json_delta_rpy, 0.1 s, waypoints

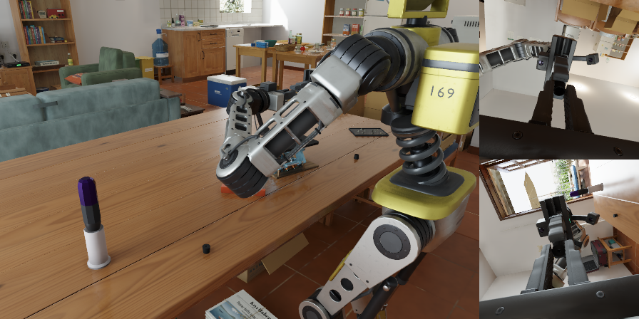R 376 -32 275, 0 100 -1, -1 -1 -100, 17. L 377 -4 275, 0 -100 0, 100 0 1, 15. Base. Camera -296 889 520, 65 -66 -38, -71 -70 1

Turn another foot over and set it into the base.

{"right": {"position": {"x": -0.1, "y": 0.1, "z": 0.0}, "grip": 0.27}, "left": {"rotation": {"roll": 0.6, "pitch": 0.1, "yaw": 0.2}, "grip": 0.10}, "base": {"forward": -0.2, "left": -0.1, "turn_left": 0.0}}
